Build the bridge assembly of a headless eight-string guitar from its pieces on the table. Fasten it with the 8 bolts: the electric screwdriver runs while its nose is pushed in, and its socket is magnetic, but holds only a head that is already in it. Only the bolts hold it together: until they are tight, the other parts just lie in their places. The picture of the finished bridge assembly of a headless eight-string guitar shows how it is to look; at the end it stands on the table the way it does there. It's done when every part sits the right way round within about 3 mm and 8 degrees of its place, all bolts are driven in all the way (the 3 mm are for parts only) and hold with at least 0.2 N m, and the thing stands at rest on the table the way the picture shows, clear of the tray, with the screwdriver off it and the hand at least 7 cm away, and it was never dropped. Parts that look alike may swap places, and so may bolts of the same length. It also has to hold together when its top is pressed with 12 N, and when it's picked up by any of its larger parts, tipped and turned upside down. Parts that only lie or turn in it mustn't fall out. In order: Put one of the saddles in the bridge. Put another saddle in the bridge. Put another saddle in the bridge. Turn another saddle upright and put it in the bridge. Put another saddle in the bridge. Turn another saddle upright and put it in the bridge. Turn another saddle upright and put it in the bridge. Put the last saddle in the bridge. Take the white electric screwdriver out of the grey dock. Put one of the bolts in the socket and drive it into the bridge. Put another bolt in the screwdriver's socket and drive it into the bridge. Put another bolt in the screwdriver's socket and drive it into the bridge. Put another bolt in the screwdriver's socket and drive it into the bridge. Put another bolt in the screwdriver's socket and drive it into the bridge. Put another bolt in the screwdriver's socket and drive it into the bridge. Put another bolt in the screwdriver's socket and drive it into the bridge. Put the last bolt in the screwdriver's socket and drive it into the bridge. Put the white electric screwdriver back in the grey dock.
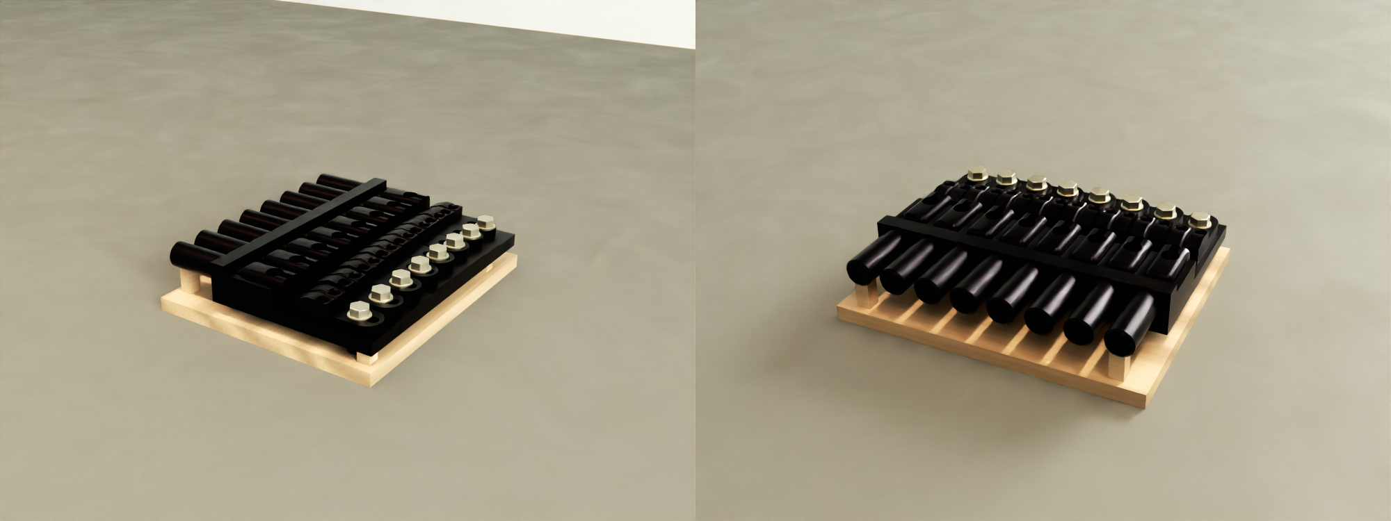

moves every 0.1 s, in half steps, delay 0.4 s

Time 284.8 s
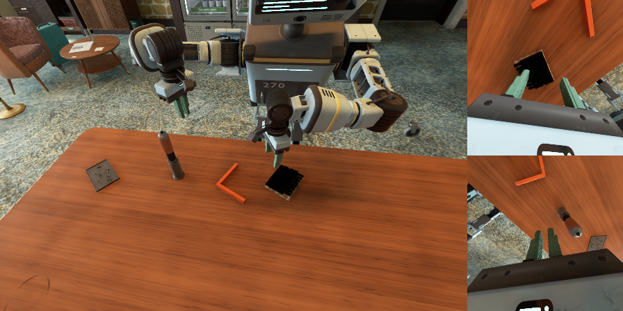C548 R452610394500600500439501421012e412583454 L523643375500600499456500590062e599602381

L482444491500416500500e476450513
Re500502500 L482440491500418500500e479438516
L482438491500426500500
L486448493501442498500
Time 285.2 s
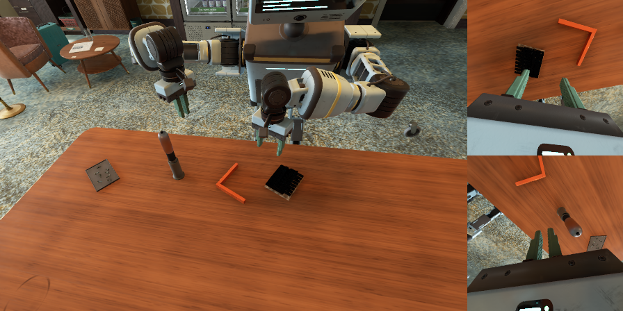C548 R452610395501600501439501421012e412583454 L520630373500600500411500546062e595590383

L486450493500466500500
L491474496500486500500
L496488498
hold
